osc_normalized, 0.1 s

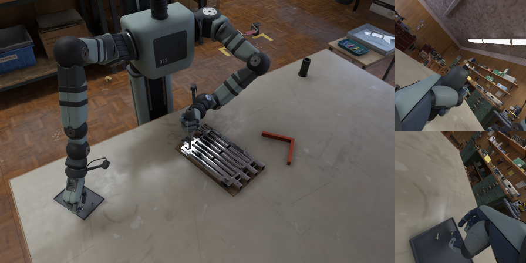R 437 -527 27, 0 0 -100, 72 -70 0, 4, tips 15 27 90, 15 52 92, 5 36 62, -9 34 55. L 423 -146 194, 0 -99 12, -100 -1 -10, 0, tips 31 -55 86, 16 -28 62, 5 -27 61, -7 -24 57. Base. Camera 1101 -506 939, -59 38 -71, 54 84 1

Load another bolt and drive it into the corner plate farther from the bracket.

[0.000, 0.000, 0.000, 0.000, 0.000, 0.000, 0.90, 0.000, 0.000, 0.000, 0.000, 0.000, 0.000, 0.000, 0.000, 0.000, 0.000, 0.000, 0.000, -0.004, -0.005, -0.025, 0.000, 0.000, 0.000, 1.00, 0.000, 0.000, 0.000, 0.000, 0.000, 0.000, 0.000, 0.000, 0.000, 0.000, 0.000, 0.000, 0.000, 0.000, 0.000]
